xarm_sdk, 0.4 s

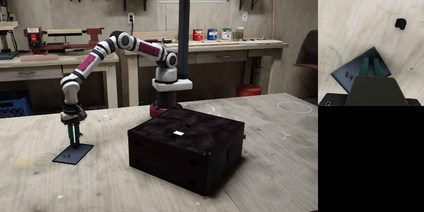R 250 -455 22, -6 -3 -100, -40 92 0, 11. Camera 1333 -389 553, -91 24 -34, 26 97 0
arm.set_servo_cartesian([250.1, -454.7, 21.7, -179.9, -3.8, -156.4])
arm.set_gripper_position(115)

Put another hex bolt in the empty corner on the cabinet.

arm.set_servo_cartesian([249.9, -454.5, 14.3, -179.9, -3.8, -156.4])
